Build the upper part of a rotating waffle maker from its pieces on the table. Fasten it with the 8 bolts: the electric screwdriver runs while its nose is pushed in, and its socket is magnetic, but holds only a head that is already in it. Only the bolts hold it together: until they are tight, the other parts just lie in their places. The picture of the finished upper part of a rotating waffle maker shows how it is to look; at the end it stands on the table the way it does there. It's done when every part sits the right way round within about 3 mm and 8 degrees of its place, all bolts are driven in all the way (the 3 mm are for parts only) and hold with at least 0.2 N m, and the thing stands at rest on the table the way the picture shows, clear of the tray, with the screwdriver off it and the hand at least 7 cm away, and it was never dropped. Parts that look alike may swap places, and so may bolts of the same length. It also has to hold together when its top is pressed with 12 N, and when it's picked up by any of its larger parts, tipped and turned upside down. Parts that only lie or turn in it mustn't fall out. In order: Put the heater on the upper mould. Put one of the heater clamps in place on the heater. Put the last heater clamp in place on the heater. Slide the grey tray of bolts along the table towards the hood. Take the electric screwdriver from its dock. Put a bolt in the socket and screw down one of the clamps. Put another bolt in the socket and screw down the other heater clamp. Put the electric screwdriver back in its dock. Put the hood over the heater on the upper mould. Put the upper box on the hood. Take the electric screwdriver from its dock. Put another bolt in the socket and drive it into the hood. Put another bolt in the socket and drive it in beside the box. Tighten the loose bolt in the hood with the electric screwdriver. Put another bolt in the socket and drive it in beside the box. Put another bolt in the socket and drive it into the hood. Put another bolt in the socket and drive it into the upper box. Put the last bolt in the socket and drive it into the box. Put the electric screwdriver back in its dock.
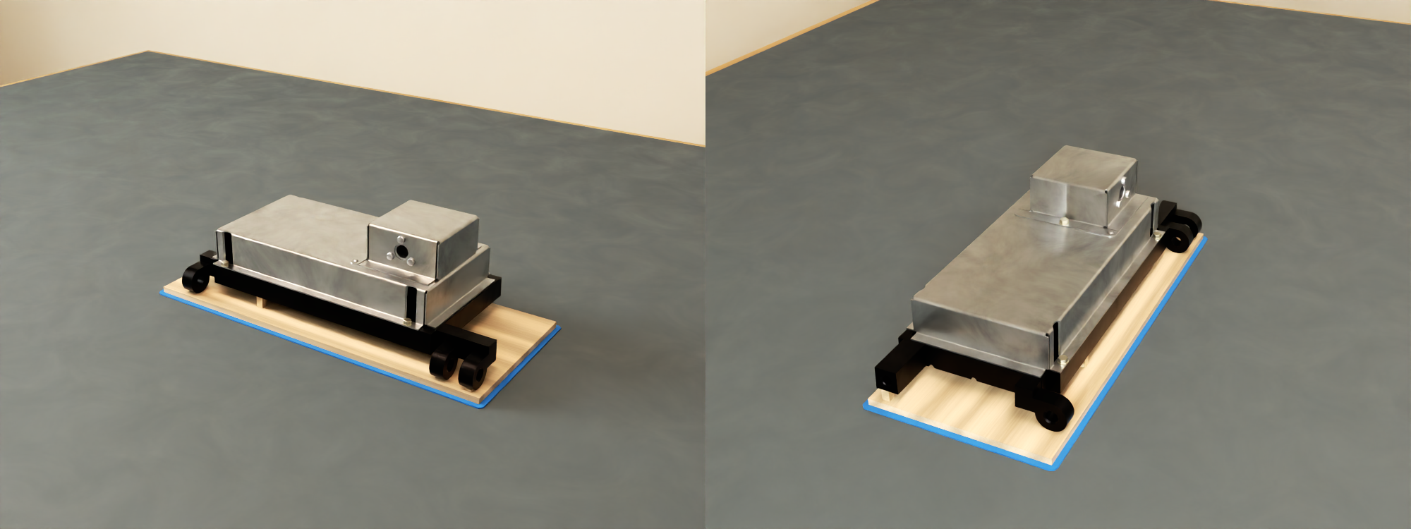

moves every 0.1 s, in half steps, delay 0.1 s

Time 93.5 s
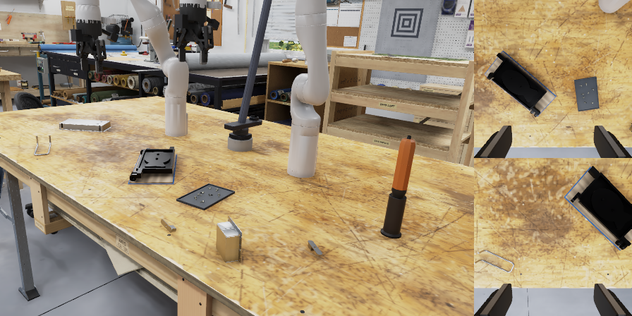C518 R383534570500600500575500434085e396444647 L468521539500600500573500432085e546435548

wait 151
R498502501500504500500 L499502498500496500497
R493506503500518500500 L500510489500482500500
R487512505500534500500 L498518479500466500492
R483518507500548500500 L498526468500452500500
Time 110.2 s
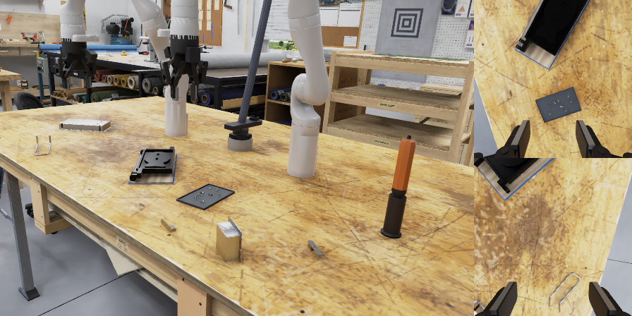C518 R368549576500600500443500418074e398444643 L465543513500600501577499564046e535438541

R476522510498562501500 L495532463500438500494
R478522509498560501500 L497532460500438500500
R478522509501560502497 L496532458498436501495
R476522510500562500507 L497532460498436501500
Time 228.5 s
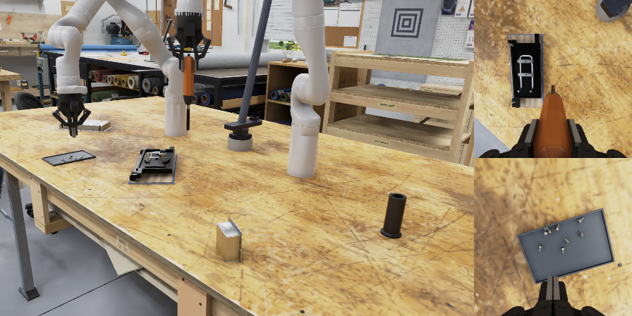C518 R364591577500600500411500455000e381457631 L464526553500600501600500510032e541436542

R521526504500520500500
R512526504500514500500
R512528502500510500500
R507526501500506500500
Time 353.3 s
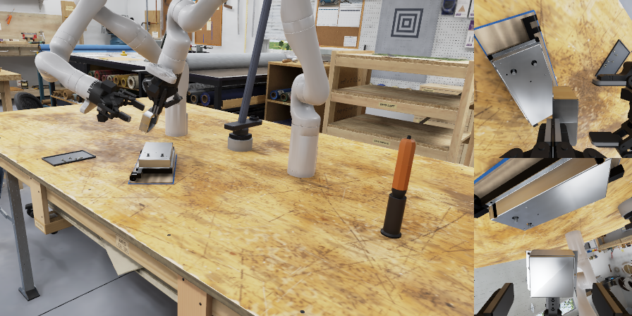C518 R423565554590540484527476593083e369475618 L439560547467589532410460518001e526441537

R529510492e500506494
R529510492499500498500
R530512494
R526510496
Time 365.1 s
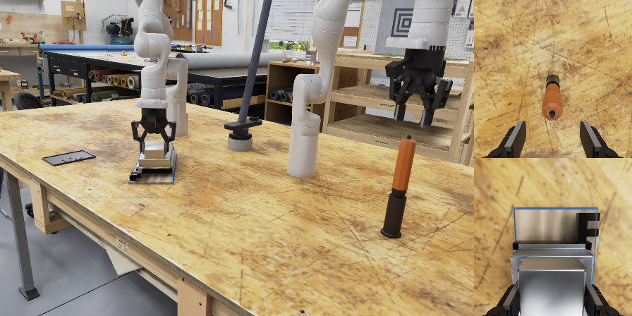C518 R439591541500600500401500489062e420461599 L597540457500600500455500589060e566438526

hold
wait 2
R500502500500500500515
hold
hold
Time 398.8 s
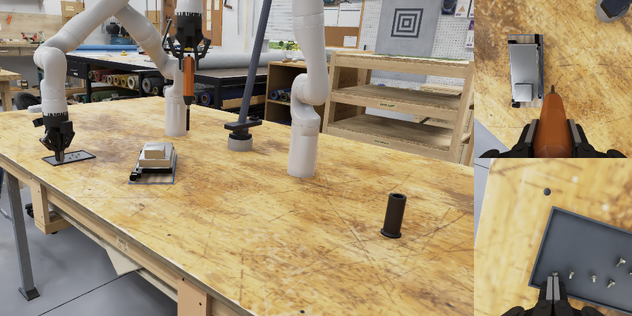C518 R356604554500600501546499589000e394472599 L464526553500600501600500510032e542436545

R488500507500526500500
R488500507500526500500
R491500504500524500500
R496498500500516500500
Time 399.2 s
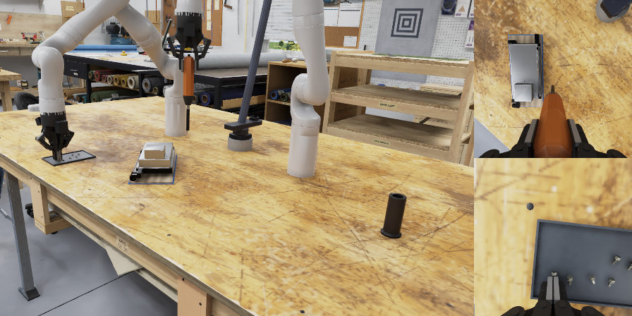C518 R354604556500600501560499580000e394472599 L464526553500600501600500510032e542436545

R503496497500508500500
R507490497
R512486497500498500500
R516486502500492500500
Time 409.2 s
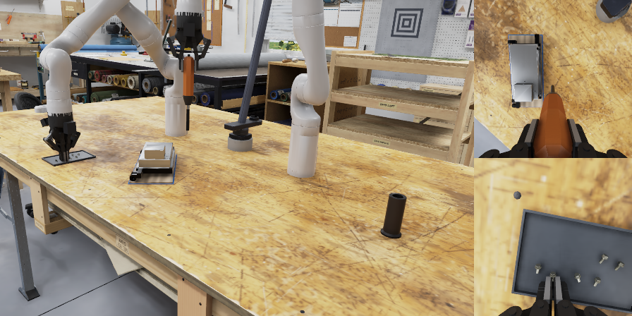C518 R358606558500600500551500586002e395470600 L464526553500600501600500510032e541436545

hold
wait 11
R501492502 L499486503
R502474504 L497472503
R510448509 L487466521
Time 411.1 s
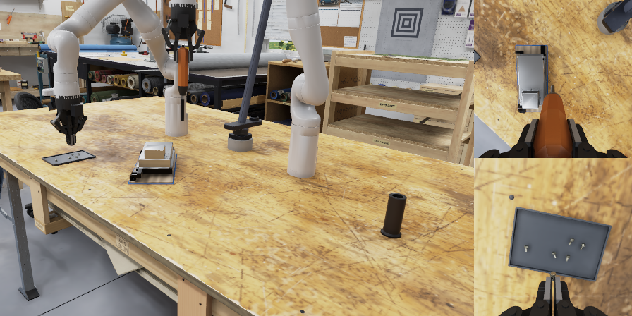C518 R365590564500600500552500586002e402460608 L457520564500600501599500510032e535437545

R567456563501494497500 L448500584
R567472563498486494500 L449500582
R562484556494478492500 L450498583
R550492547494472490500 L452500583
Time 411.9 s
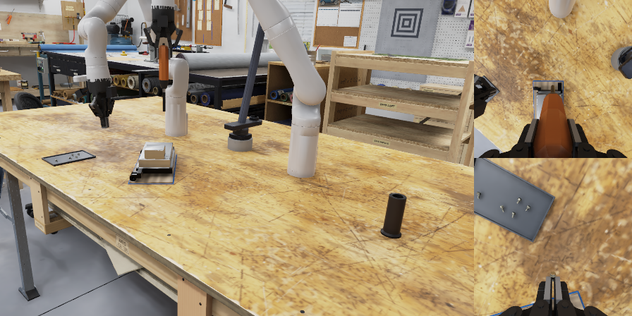C518 R386581584511599494522503598002e409444631 L435521599500600501599500510032e504449556

R517500515486466488500 L463500563
R514500514485464491500 L470502547
R514500512485464491500 L480506534
R512498508485466489500 L489508520
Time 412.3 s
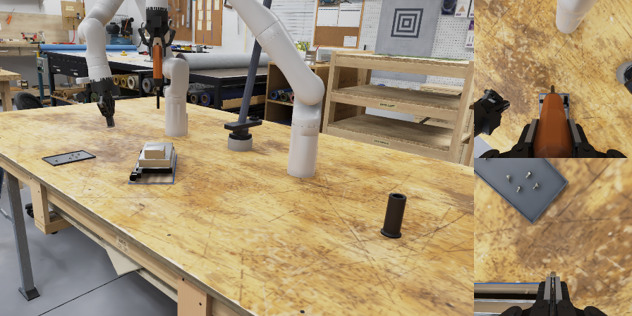C518 R390581587520597489496512599002e404443637 L428522611500600501600500510032e493457567

R513500510485466489500 L495504509
R511500511483464490500 L498504501
R513502510481464491500e457510531 L501504497
R510500509479466491500 L501502497
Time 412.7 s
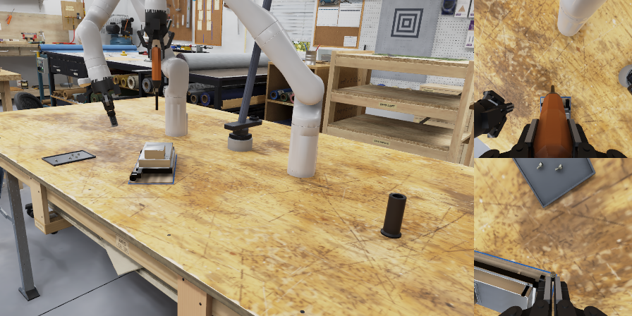C518 R393581589532593484469526591002e394445644 L427524613499600501600500510032e491459569

R510500509479466491500
R509500507477464492500 L500498500
R511500506475464493500
R512498508474464494500
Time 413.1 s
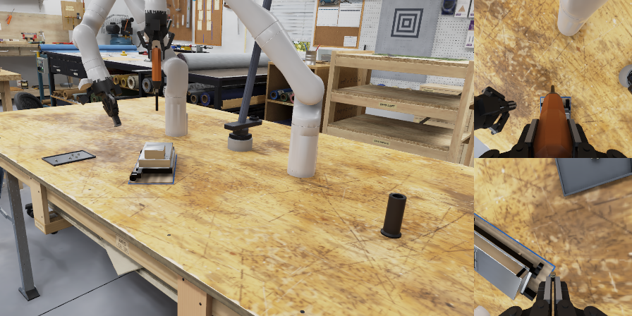C518 R395581591540589479450540577002e388447649 L427524613499600501600500510032e491459569

R511498511474464494500
R510500509472464494500
R512500508469464493500
R513500510467464494500
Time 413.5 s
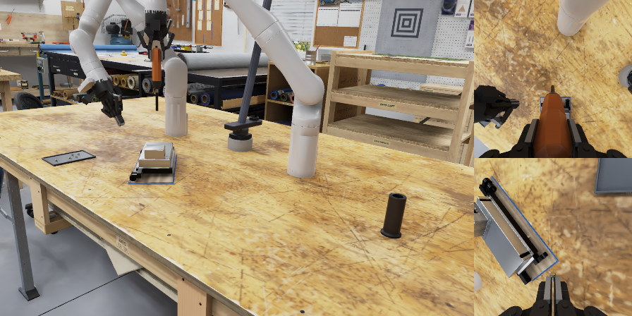C518 R398580593550583474435556551002e379451656 L427524613499600501600500510032e491459569

R511498511465464495500
R513498510464464496500
R512500508460464497500
R513500510457464496500
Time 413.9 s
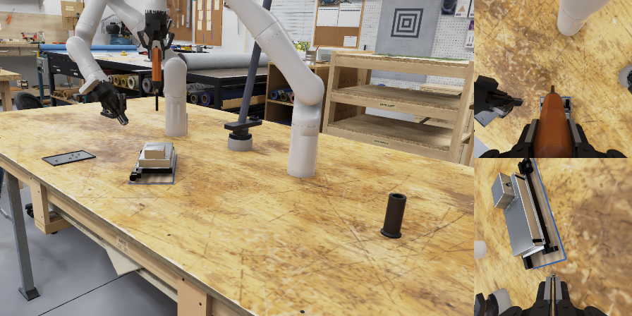C518 R401580595560573469427567516002e368459665 L427524613499600501600500510032e491459569

R514498512455464497500
R514498512454464498500
R514500514450466499500
R514500514448466500500
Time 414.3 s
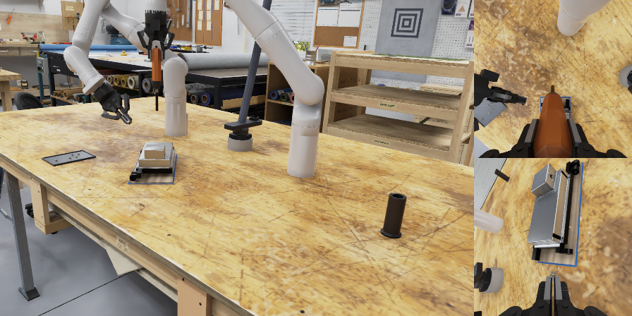C518 R403580598570561464429566473002e356471677 L427524613499600501600500510032e491459569

R517498515446468501500e451594570
R519498514444470501500
R519500514440472501500
R520498516438472502500
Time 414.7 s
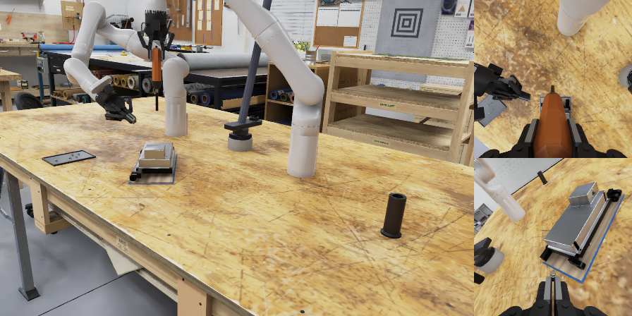C518 R407579601579545459440545434002e346490692 L427524613499600501600500510032e491459569

R521498519436476503500
R531498528441480505500
R545498540450484504500
R551500544468490502500
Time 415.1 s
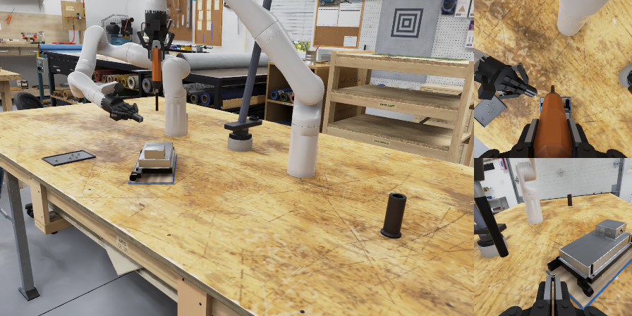C518 R413579606585528456452509413002e341514707 L427524613499600501600500510032e491459569

R545502542487496499500
R535504533
R525510524
R515512511
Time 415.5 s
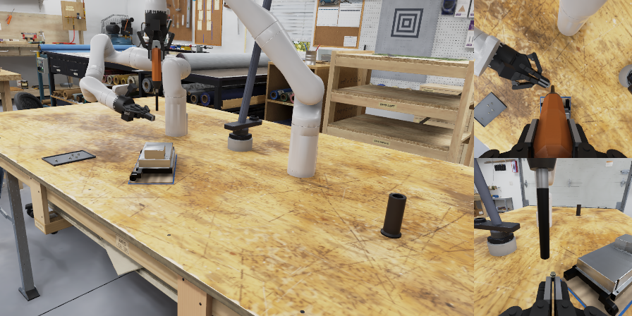C518 R422580614587524456455499411002e344523717 L427524613500600501600500510032e491459569

R510506502
R506502498
R506502498
hold
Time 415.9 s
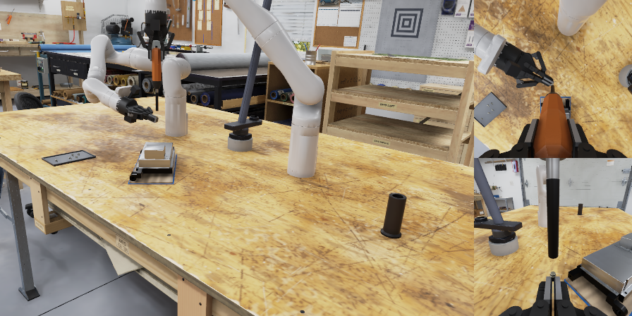C518 R424581615587524456455500411002e344524717 L427524613500600501600500510032e491459569

R504500498
hold
hold
hold
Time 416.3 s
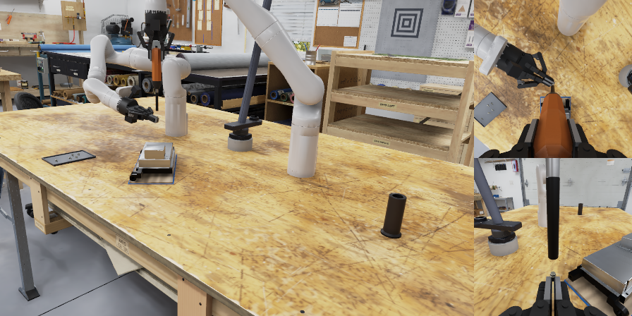C518 R424581615587524456455500411002e344524717 L427524613500600501600500510032e491459569

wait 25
L502500499
L503506501
L502510499
L502510499
L502510499
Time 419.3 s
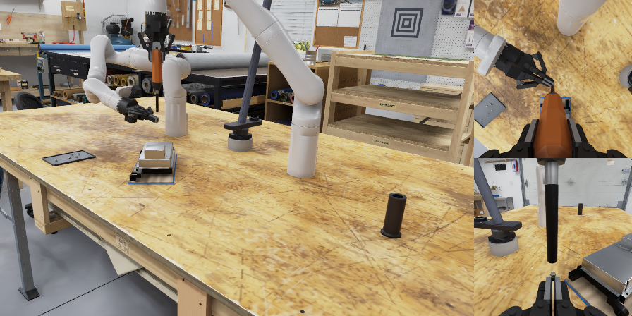C518 R424581615587524456455500411002e344524717 L427525613499600501600500510032e492458568

L501508502
L500508500
L499506498
L499508498
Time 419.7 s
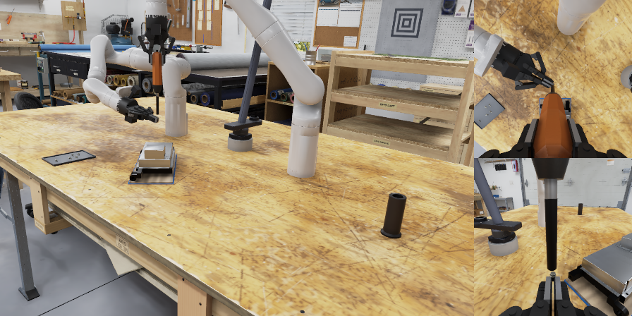C518 R424581615587524456455500411002e344524717 L428528613499600501600500510032e492458568

L500508500
L500508500
L500506500
R500498500 L500510500
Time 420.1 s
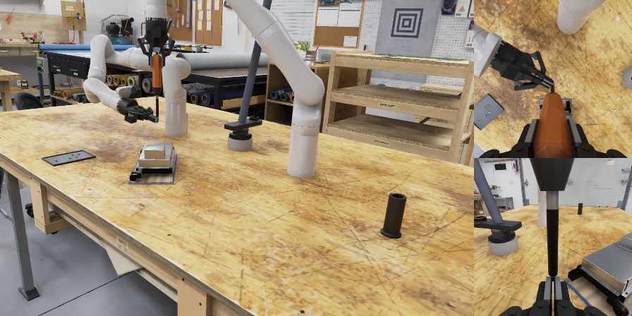C518 R424582615587524456455500411002e344524717 L427530613499600501600501510032e492458567

R500498500497500497500 L500512500
R502496499495500493500 L500512500
R503496501495500489500 L500510500499500498500
R502496499495500489500
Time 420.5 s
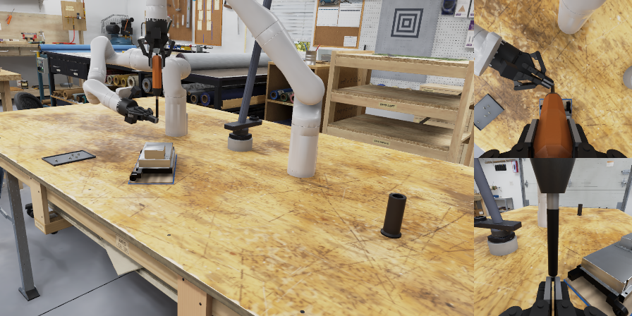C518 R424582615587522456455499411002e344526717 L427530613499600501599501510032e492458567

R502498499494500490500
R502498499493500488500 L500508500
L498504501
L498498501
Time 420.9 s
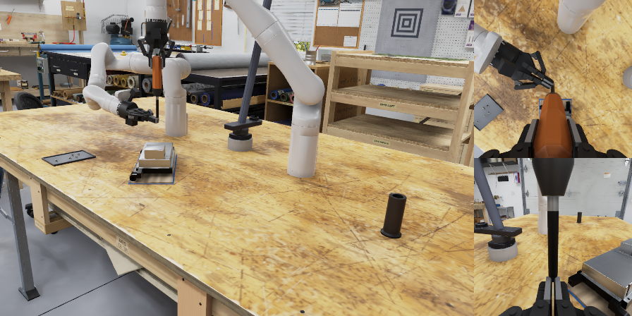C518 R424582615588514455454499411002e344534719 L427531613500600501600500510032e492458567

R502498499499500498500 L500496500
hold
hold
hold
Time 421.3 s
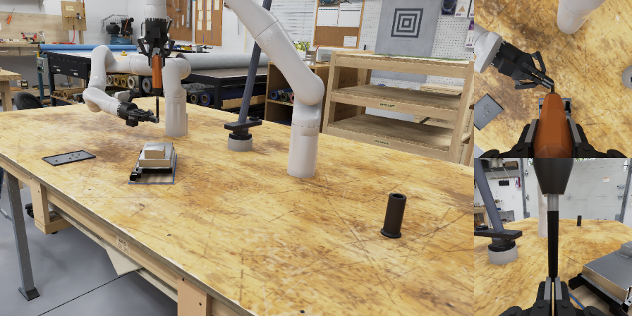C518 R425582615588512455455499411002e344536719 L427530613500600501600500510032e491459568

hold
hold
R500498500
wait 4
R500500500500500500514
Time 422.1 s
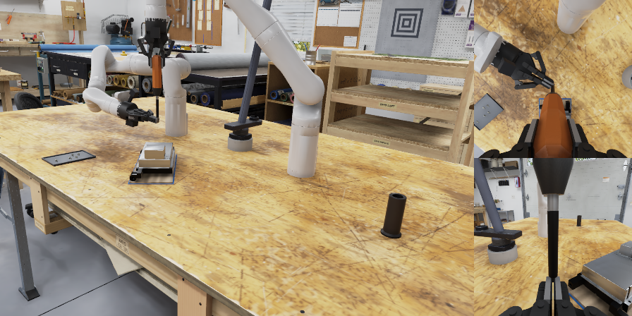C518 R425582615588512455454499411002e344536719 L427530613500600501600500510032e491459568

R500500500500500500509
hold
hold
hold
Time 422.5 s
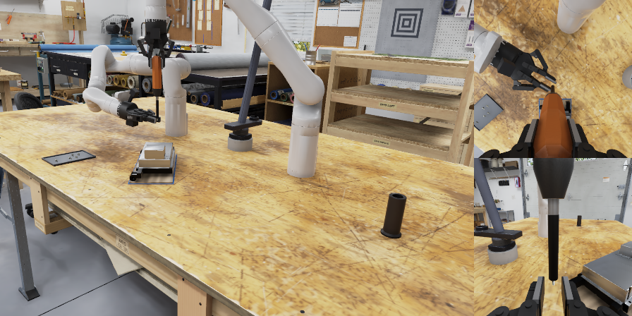C518 R425582615588512455455499411014e344536719 L427531613500600501600500510032e491459568

hold
hold
hold
hold
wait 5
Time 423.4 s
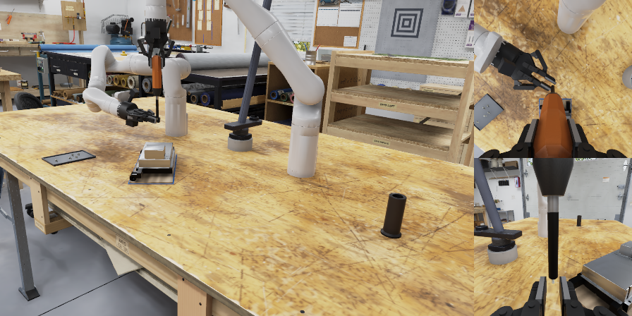C518 R425582615588512455454499411015e344536719 L427530613500600501600500510032e491459568

hold
L500492500
L499478498
L498468490
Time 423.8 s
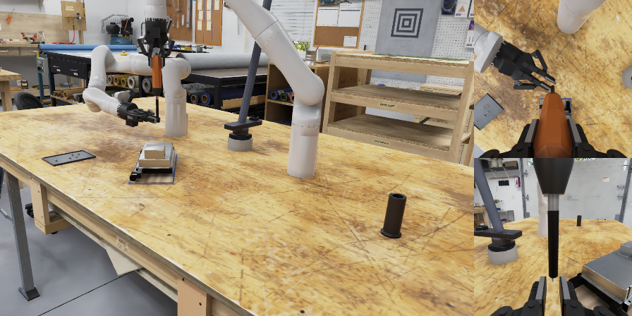C518 R425582615588512455454499411015e344536719 L427530613500600501599500510032e491459568

L494472464
R494498500 L488486436
R478494500501500502500 L484504414
R460488502503500512500 L487518410
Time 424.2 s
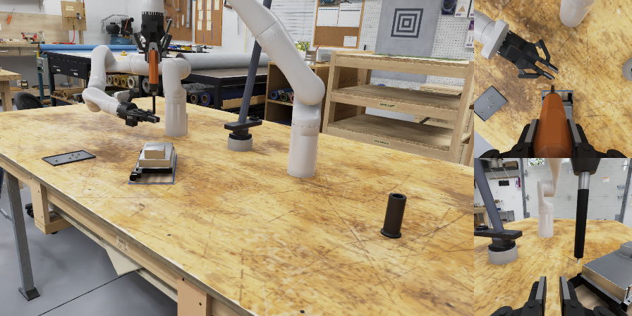C518 R424582615588512455454499411015e344536719 L425525604500600501599500510032e492458565

R442484502509498533500 L485528407
R432484502515496552500 L485534411
R429484501517494562500 L486540426
R428484504519492566500 L490544444
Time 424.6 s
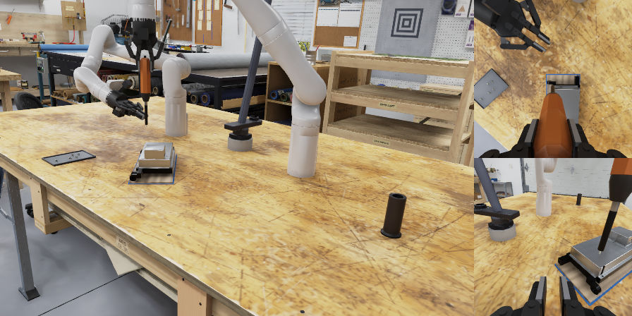C518 R411578615582540458457494410015e346513717 L422532585500600501599500510032e494456553

R428484504522490569500 L494538466
R425484503523488571500 L497532482
R422482504525486572500 L498526494
R418480506528484573500 L498524496
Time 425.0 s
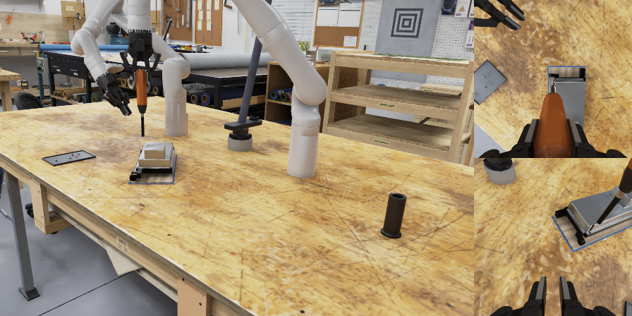C518 R395575616553580473469489406015e362473704 L421541578500600501600500510032e494457548

R420480505529484570500 L501522497
R429482506527486565500 L500522500
R446484505521490550500 L500522500
R465488504516492532500 L500520500
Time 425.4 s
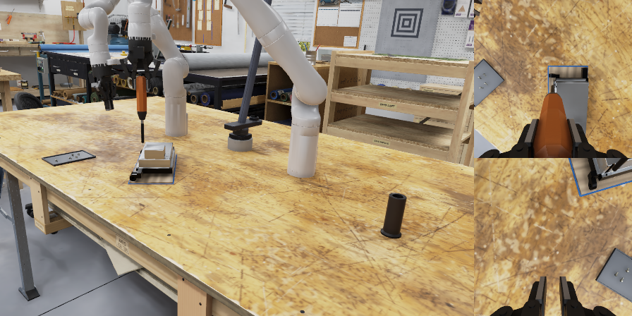C518 R380571617511599495483497401015e385448684 L421546578500600501600500510032e493457547

R482494503509496516500 L502510499
hold
hold
hold
